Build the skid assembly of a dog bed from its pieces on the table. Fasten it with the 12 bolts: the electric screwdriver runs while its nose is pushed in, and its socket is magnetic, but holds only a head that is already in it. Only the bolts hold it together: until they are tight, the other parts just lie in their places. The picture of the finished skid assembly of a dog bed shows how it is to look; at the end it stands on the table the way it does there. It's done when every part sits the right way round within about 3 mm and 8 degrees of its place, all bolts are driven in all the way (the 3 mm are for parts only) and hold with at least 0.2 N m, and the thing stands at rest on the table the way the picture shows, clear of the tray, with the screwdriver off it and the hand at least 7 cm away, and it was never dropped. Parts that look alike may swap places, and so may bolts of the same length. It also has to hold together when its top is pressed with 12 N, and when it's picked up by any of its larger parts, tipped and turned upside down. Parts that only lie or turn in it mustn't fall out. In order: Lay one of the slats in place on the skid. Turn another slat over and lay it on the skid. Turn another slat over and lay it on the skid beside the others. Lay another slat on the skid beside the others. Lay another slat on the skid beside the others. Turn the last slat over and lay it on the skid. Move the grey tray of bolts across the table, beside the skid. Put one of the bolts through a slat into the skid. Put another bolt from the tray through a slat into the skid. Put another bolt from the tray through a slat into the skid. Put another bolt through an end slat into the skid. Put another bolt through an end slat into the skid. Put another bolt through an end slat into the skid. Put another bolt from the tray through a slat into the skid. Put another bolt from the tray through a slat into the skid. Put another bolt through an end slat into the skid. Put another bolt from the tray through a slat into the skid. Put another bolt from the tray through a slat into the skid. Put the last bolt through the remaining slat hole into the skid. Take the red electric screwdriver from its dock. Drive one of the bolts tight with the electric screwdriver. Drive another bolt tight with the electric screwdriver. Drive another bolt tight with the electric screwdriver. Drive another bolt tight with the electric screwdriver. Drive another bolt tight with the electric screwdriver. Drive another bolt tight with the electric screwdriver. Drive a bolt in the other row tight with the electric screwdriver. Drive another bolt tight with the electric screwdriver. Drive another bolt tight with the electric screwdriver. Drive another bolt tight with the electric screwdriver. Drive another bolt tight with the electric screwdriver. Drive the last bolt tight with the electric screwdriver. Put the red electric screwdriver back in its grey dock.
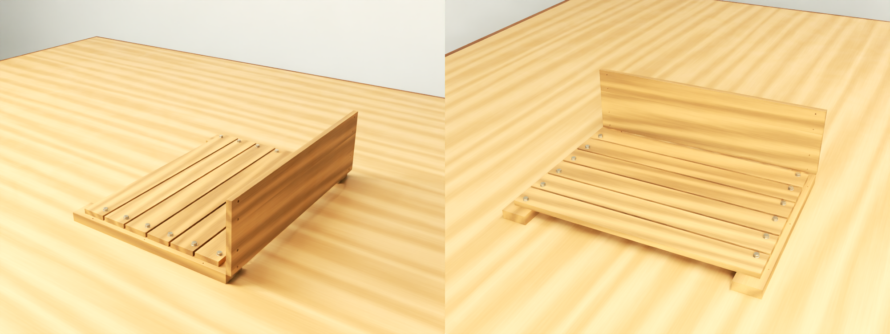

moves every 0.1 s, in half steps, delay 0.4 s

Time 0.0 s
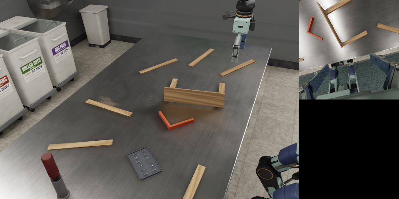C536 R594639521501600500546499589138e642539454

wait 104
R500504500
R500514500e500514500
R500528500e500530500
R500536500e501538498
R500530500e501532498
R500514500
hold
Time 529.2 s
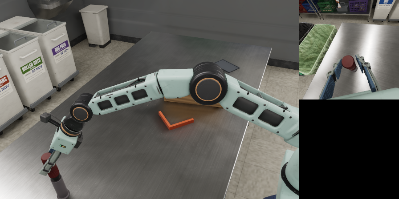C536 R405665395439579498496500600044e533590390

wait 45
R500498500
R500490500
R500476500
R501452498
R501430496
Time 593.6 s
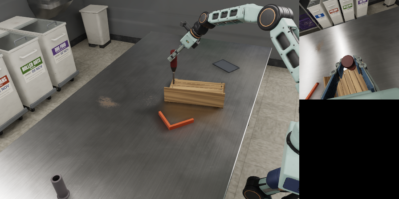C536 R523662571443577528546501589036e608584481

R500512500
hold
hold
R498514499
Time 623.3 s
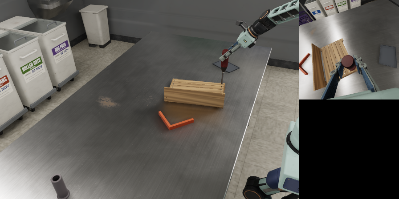C536 R592663566443577529546501589036e649570469

hold
hold
hold
hold
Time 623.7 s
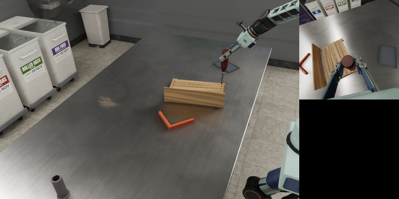C536 R592663566443577529546501589036e649571470

hold
hold
hold
hold
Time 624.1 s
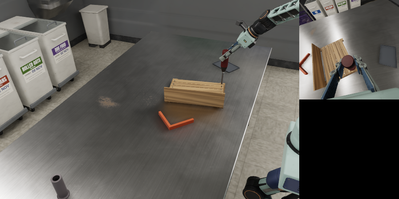C536 R592663566443577529546501589036e649570469

hold
R500514500
R505506504497500503500
R512498508496500507500
R525498515490500516500
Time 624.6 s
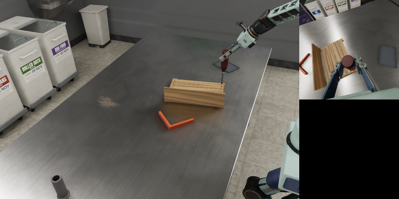C536 R592663566443577529546501589036e649570469

R535504520486500523500
R542508525484500528500
R545508523484502528500
R543512523485502527500
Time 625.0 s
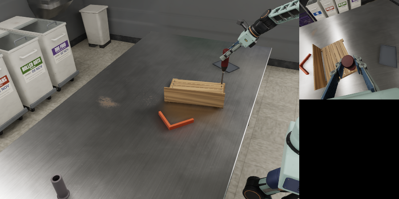C536 R594662567440576527546505589036e652574471

R541514522485502527500
R533508520489500521500
R525502515493500515500
R512496508497502508500
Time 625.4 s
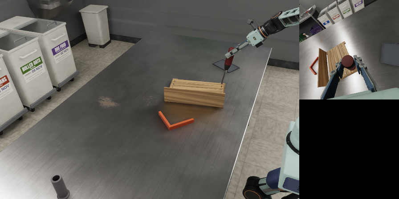C536 R602663572427566519543522587036e660585477

hold
hold
hold
hold
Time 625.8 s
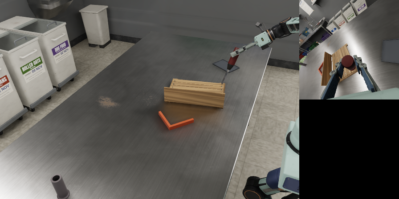C536 R610665576417555513538537585036e665600483

hold
hold
hold
hold
